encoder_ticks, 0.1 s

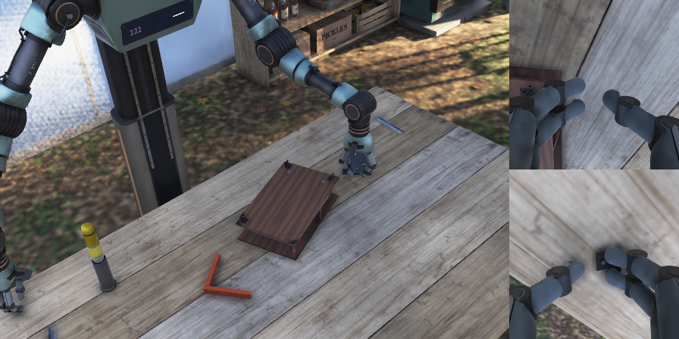R joints -10 45 44 63 -52 3, 227 -638 784, 0 1 -100, 73 -69 -1, 18, tips 0 -18 144, 12 18 146, -12 18 146. L joints 31 10 47 9 -78 -164, 560 337 873, 0 0 -100, 92 39 0, 16, tips 0 17 145, 12 -16 147, -12 -16 146. Torso joints 906. Base. Camera 1482 -697 2012, -63 45 -63, 63 77 -8
1938,2558,2546,2761,1460,2080,18,0,-18,144,12,18,146,-12,18,146,2401,2165,2581,2151,1155,181,16,0,17,145,12,-16,147,-12,-16,146,906,0,0,2048

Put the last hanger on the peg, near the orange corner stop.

1984,2548,2490,2750,1458,2047,18,0,-18,144,12,18,146,-12,18,146,2401,2166,2581,2152,1155,181,16,0,17,145,12,-17,147,-12,-16,146,906,0,0,2048
